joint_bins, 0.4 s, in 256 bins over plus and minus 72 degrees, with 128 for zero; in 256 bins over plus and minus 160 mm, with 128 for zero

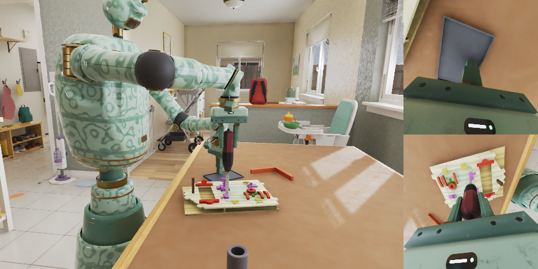R joints 91 33 -90 96 118 -105 -10, 496 -147 204, 0 1 -100, -96 -27 0, 34. L joints 38 14 -48 88 75 -124 134, 449 99 22, 0 0 -100, -70 72 0, 0. Torso joints 339. Base. Camera 536 -992 410, -15 97 -20, 99 15 0

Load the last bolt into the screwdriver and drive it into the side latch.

128 128 128 128 128 128 128 57 129 127 128 127 128 128 128 0 128 128 128 128
